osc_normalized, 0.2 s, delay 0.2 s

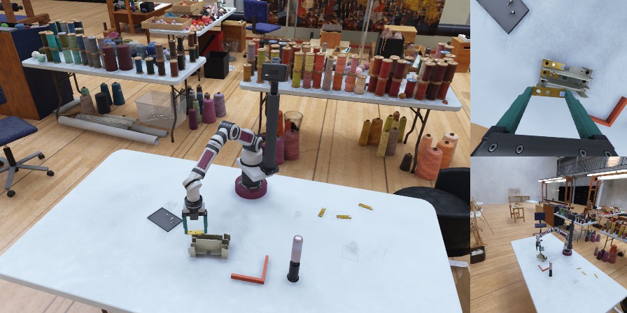R 423 267 135, 0 -2 -100, -91 42 -1, 67. Camera 774 1251 1174, -40 -73 -55, -88 48 0

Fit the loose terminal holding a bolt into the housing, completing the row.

[-0.007, 0.004, -0.026, 0.004, 0.000, -0.016, -0.44]
